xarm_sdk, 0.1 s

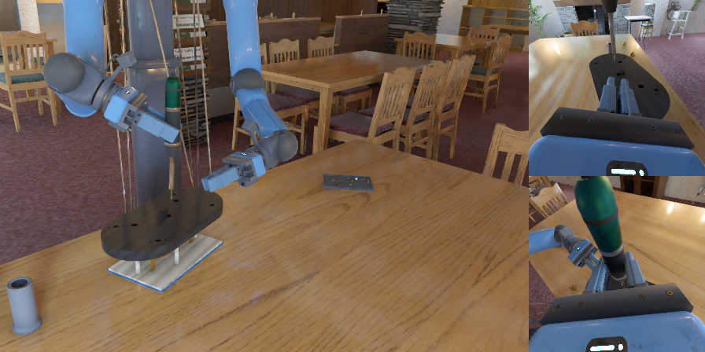R 591 -134 290, 38 79 -48, 90 -43 0, 30. L 555 -43 149, 27 -94 -20, -95 -22 -21, 11. Base. Camera 1478 -372 573, -83 41 -38, 43 90 3
right.set_servo_cartesian([591.2, -133.8, 290.5, 179.7, -61.6, 64.8])
right.set_gripper_position(271)
left.set_servo_cartesian([555.3, -43.4, 149.0, -133.7, -73.1, -121.7])
left.set_gripper_position(97)
base.move(0.0, 0.0, 0.0)

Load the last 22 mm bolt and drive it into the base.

right.set_servo_cartesian([584.8, -133.1, 290.1, 179.6, -61.7, 64.9])
right.set_gripper_position(3)
left.set_servo_cartesian([536.6, 1.9, 144.2, -131.2, -61.1, -125.5])
base.move(0.0, 0.1, 0.0)
